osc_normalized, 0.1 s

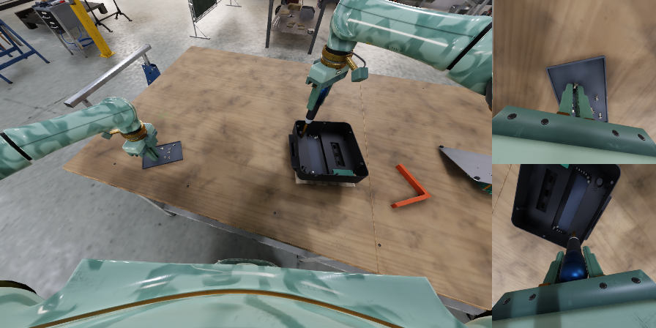R 608 -195 195, 0 0 -100, -62 79 0, 35. L 504 367 15, 0 0 -100, 100 -9 0, 7. Base. Head 3 58. Camera 163 3 529, 53 2 -85, 5 -100 0

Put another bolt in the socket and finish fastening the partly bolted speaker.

[0.000, 0.000, 0.000, 0.000, 0.000, 0.000, 0.54, 0.000, 0.000, 0.000, 0.000, 0.000, 0.000, 0.84, 0.000, 0.000, 0.000, 0.000, 0.000]
